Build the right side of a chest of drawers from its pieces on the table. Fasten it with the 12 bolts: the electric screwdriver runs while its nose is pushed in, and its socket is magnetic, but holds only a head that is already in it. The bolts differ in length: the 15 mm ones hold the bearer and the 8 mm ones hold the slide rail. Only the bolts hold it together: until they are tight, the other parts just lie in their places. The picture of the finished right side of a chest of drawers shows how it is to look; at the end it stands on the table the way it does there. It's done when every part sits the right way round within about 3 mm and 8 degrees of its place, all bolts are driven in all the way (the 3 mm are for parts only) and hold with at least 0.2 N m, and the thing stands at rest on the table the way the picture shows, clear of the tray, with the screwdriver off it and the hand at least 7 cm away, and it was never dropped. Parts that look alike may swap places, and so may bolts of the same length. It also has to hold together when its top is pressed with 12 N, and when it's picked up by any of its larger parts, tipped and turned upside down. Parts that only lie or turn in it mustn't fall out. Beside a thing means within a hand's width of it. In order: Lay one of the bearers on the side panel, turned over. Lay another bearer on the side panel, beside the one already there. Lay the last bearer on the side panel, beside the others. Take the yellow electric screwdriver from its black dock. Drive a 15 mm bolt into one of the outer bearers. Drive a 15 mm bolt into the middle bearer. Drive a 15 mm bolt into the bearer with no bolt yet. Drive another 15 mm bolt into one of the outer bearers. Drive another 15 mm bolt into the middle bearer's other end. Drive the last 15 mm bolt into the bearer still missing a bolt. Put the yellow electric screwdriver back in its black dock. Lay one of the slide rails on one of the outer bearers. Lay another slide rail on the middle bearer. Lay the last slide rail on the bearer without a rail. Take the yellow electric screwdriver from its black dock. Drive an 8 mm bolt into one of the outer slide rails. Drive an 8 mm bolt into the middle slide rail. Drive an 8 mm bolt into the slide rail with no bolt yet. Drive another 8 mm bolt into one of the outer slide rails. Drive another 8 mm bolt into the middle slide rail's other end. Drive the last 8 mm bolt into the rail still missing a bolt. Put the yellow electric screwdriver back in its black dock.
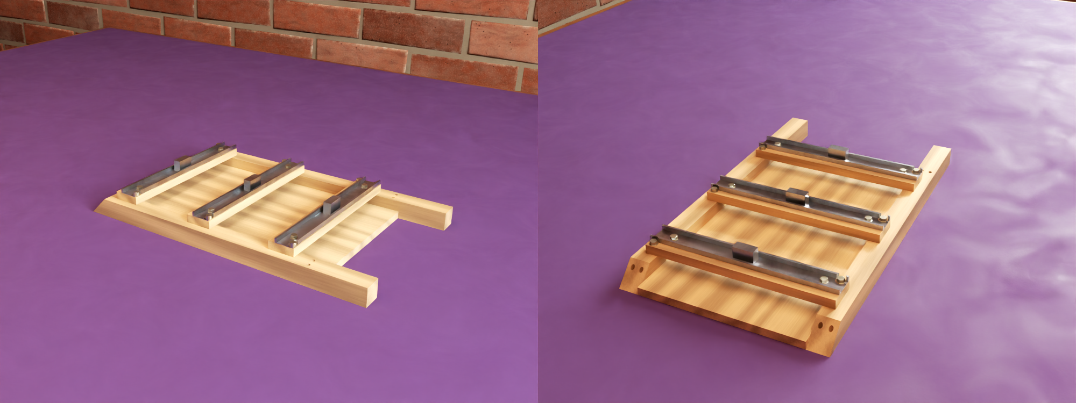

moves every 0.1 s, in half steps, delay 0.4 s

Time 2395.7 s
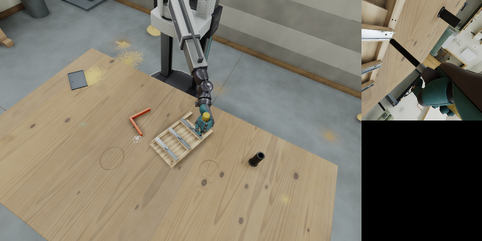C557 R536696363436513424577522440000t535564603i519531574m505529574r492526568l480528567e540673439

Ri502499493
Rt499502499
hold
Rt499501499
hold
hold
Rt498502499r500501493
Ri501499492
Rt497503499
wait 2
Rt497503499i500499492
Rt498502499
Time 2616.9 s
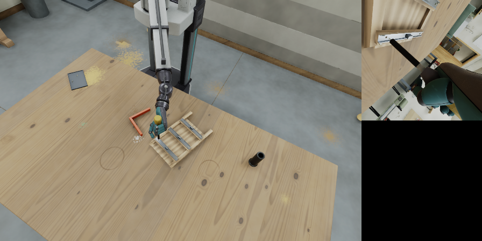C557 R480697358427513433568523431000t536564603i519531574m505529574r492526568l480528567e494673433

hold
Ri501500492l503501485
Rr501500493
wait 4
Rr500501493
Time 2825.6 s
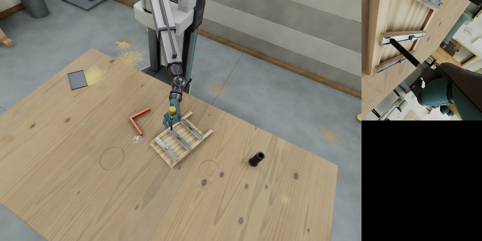C557 R496699373427514433568523431000t536564603i519531574m505529574r492526568l480528567e508675448

hold
Rl502501486
hold
hold
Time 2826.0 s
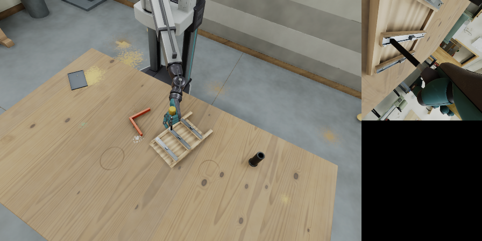C557 R496699373427514433568523431000t536564603i519531574m505529574r492526568l480528567e508675448

hold
hold
Ri500499493
hold
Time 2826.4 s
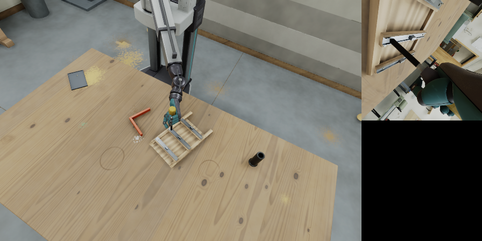C557 R496699373427514433568523431000t536564603i519531574m505529574r492526568l480528567e508675448

Rl503501486
hold
hold
Ri501499493
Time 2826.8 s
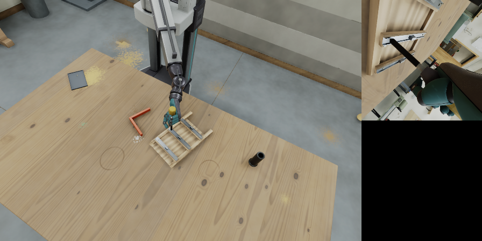C557 R496699373427514433568523431000t536564603i519531574m505529574r492526568l480528567e508675448

hold
hold
Rl502501486
hold
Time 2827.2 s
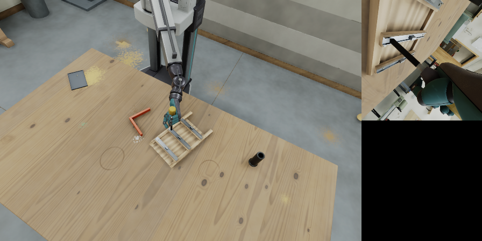C557 R496699373427514433568523431000t536564603i519531573m505529574r492526568l480528567e508675448

hold
hold
hold
hold
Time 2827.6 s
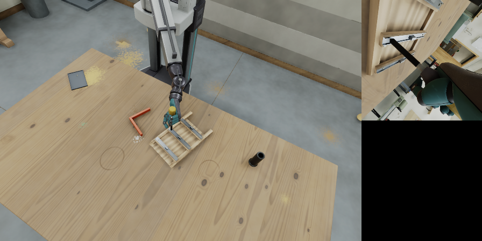C557 R496699373427514433568523431000t536564603i519531573m505529574r492526568l480528567e508675448

hold
hold
hold
hold
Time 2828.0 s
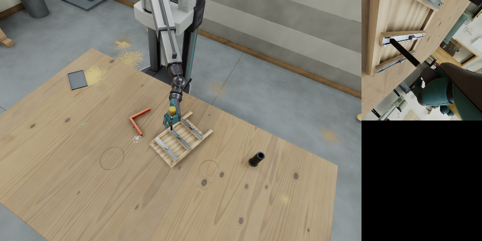C557 R496699373427514433568523431000t536564603i519531573m505529574r492526568l480528567e508675448

hold
hold
hold
hold
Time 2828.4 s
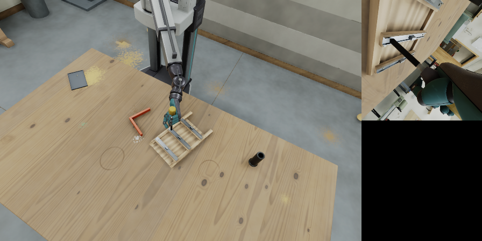C557 R496699373427514433568523431000t536564603i519531573m505529574r492526568l480528567e508675448

Rl501501486
hold
hold
Rl502501486
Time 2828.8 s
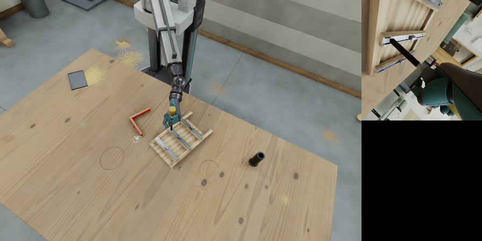C557 R496699373427514433568523431000t536564603i519531573m505529574r492526568l480528567e508675448

hold
hold
Rl502501485
hold
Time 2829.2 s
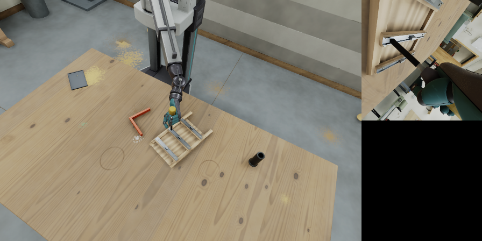C557 R496699373427514433568523431000t536564603i519531573m505529574r492526568l480528567e508675448

hold
hold
hold
hold
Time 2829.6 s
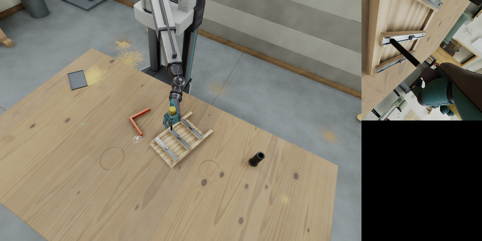C557 R496699373427514433568523431000t536564603i519531573m505529574r492526568l480528567e508675448

Rl503501485
hold
hold
hold
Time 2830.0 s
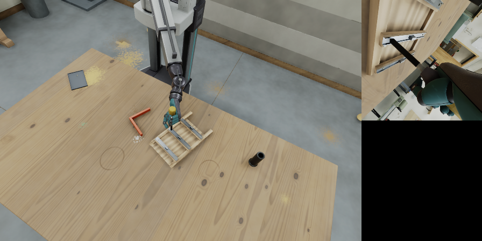C557 R496699373427514433568523431000t536564603i519531573m505529574r492526568l480528567e508675448

Rl502501485
hold
hold
hold
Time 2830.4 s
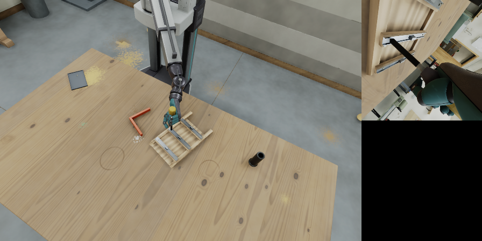C557 R496699373427514433568523431000t536564603i519531573m505529574r492526568l480528567e508675448

hold
Ri501500493
hold
hold
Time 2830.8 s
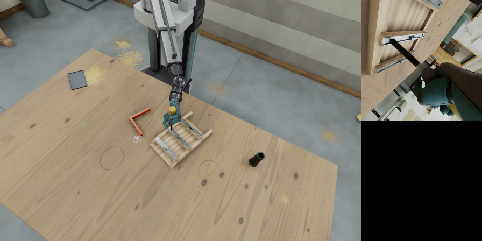C557 R496699373427514433568523431000t536564603i519531573m505529574r492526568l480528567e508675448

hold
hold
hold
hold
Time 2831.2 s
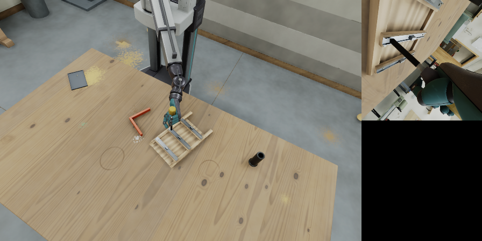C557 R496699373427514433568523431000t536564603i519532573m505529574r492526568l480528567e508675448

hold
hold
Ri502499494
hold
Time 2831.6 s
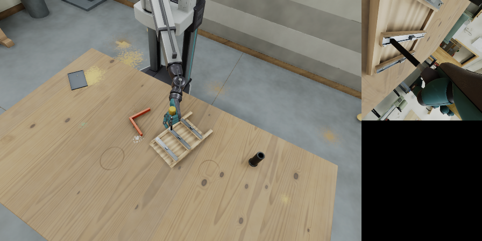C557 R496699373427514433568523431000t536564603i519532573m505529574r492526568l480528567e508675448

hold
hold
hold
Ri501499493l501500485
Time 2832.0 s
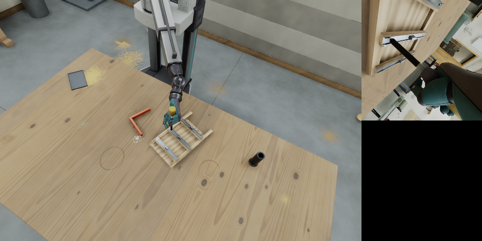C557 R496699373427514433568523431000t536564603i519532574m505529574r492526568l480528567e508675448

hold
Ri500499493
Rl502501485
hold
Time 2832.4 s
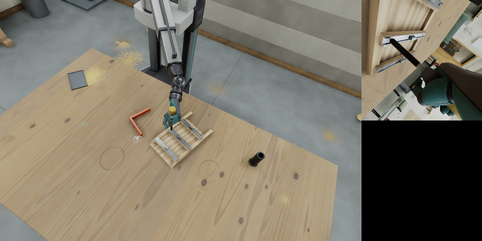C557 R496699373427514433568523431000t536564603i520532574m505529574r492526568l480528567e508675448

Rl503501485
hold
hold
hold
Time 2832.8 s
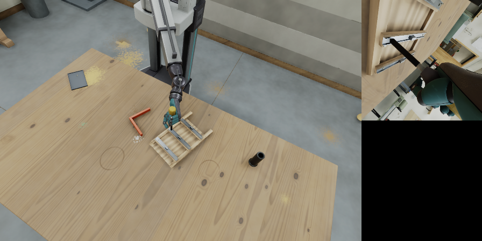C557 R496699373427514433568523431000t536564603i519532573m505529574r492526568l480527567e508675448

Ri501498494
hold
hold
hold
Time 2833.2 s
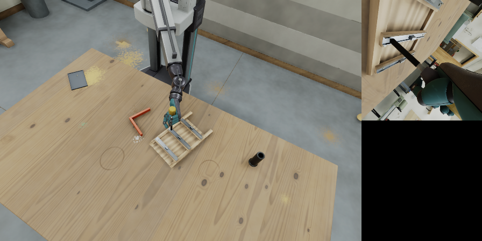C557 R496699373427514433568523431000t536564603i519532573m505529574r492526568l480528567e508675448

Rl502501485
hold
hold
hold
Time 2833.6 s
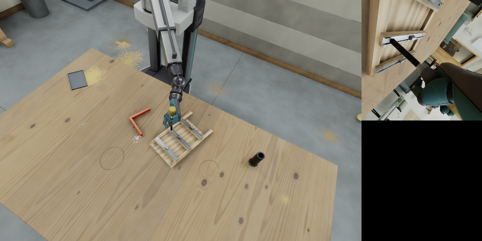C557 R496699373427514433568523431000t536564603i519531574m505529574r492526568l480528567e508675448

hold
hold
hold
Ri500499493
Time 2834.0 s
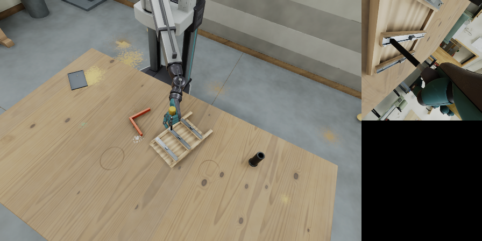C557 R496699373427514433568523431000t536564603i519531574m505529574r492526568l480528567e508675448

hold
hold
Rr500500492
hold
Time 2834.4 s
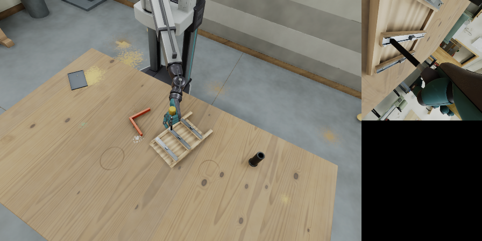C557 R496699373427514433568523431000t536564603i519531574m505529574r492526568l480528567e508675448

hold
Ri501499493
R498502500
R498506498
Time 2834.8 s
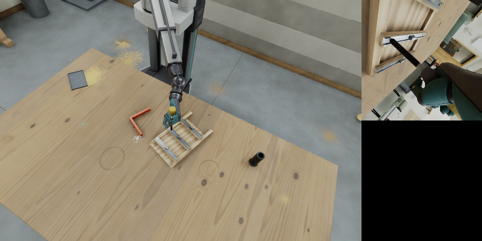C557 R496699373427514433568523431000t536564603i519531574m505529574r492526568l480528567e508675448

R498508498
R498508500502500500500
R498506500
hold
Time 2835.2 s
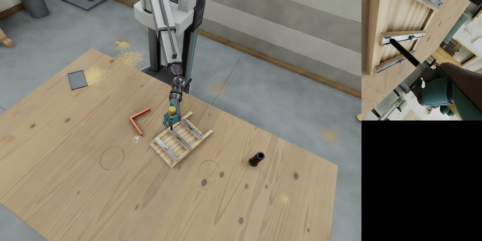C557 R496699373427514433568523431000t536564603i519531574m505529574r492526568l480528567e508675448

R498506500l502501485
R498506500
Rr501501492
R498506500
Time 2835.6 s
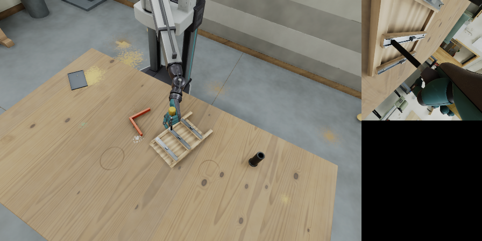C557 R496700373427515433568523431000t536564603i519531574m505529574r492526568l480528567e508675447

Rm501500499
R498506500
Rr500501492
R498506500
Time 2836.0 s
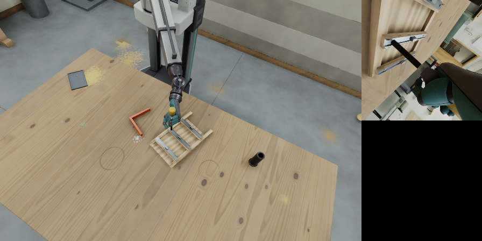C557 R496700373427515433568523431000t536564603i519531574m505529574r492526568l480527567e507676447

hold
R498506500
hold
R498506500m499501500
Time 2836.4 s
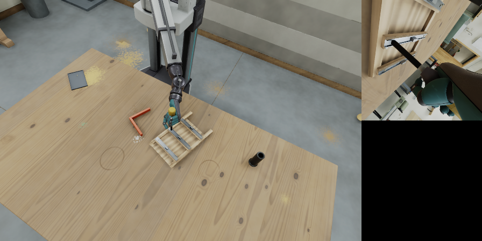C557 R496701373427515433568523431000t536564603i519531574m506529574r492526568l480527567e507676447

hold
R498506498
hold
R498506500l503501485
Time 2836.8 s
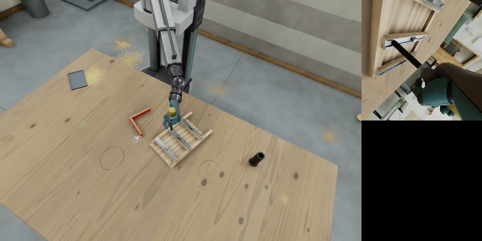C557 R496701373427515433568523431000t536564603i519531574m506529574r492526568l480527567e507676447

R498506500
Rt498502499m501499500
Ri502500493
hold
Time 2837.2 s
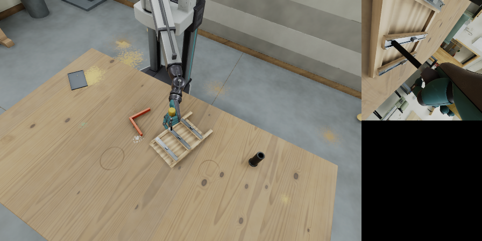C557 R496701373427515433568523431000t536564603i519531574m505529574r492526568l480527567e507676447

Rm500500499
hold
Ri501499493
hold
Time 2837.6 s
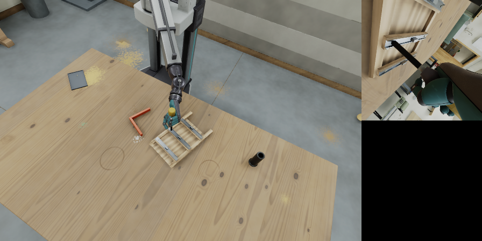C557 R496701373427516433568523431000t536564603i519532574m506529574r492526568l480528567e507676447

hold
Rr500501492
Rt497503498l502501485
hold
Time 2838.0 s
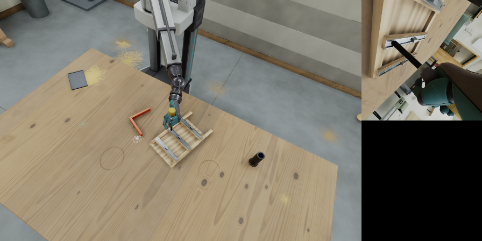C557 R496701373427515433569523431000t536564603i519532574m506529574r492526569l480528567e507676447

R498506500
hold
hold
Rt497503499
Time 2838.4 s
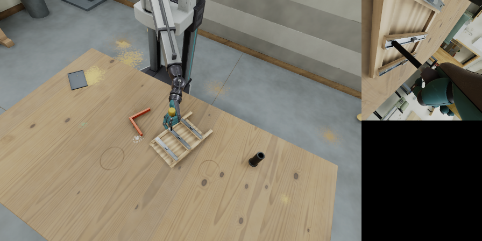C557 R496701373427516433568523431000t536564602i519532574m506529574r492526569l480528567e507676447

R498508500
Ri500498492
R498506500
R498506498t497504498
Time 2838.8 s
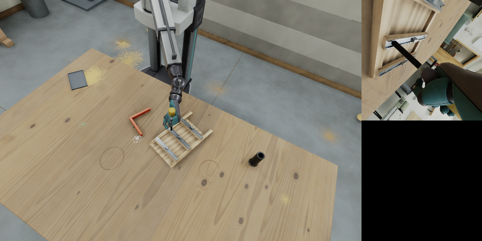C557 R496701373427516433568523431000t535564602i519532574m506529574r492526569l479528567e507676447

Rt498503498l503501485
Rt500501499
Ri501499492
Rt500501500i502499492m499500499
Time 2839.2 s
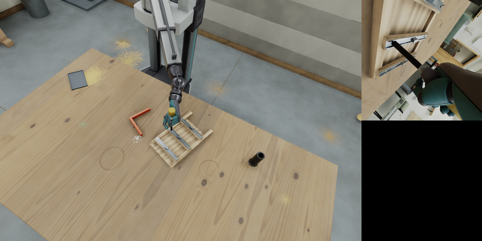C557 R496702373427516433568523431000t534565602i519532574m506529574r492526569l479528567e507676447

hold
R498508500r500501491
Rt498502499
R498506500
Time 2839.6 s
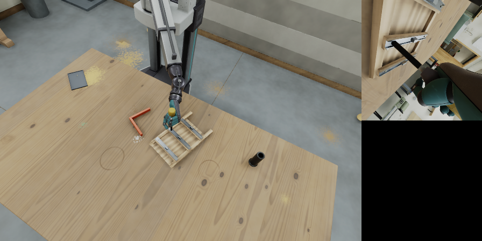C557 R496702372427516433568523431000t535564602i519531574m506529574r492526569l479528567e507676447

Rm501500500
hold
hold
hold
